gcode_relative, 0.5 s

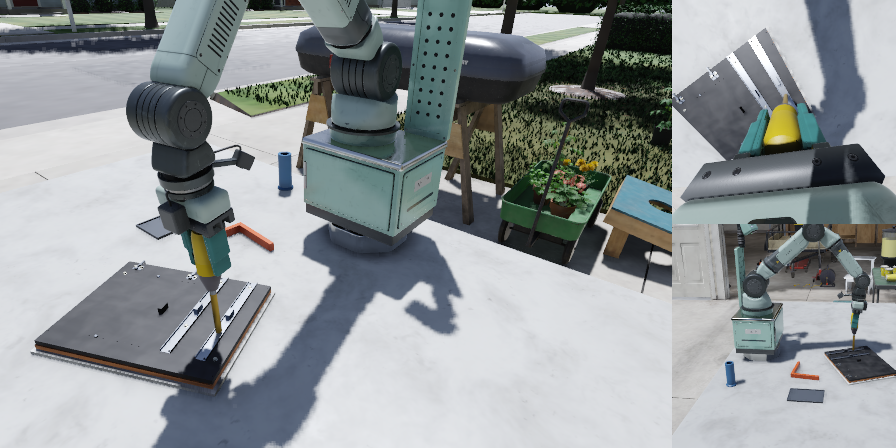R 470 23 169, -13 -1 -99, -8 100 0, 38. Camera 778 489 527, -70 -53 -48, -61 79 3

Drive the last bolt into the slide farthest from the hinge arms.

G91 G1 X0.0 Y0.0 Z0.0 A0.0 B0.0 C0.0 S29.6
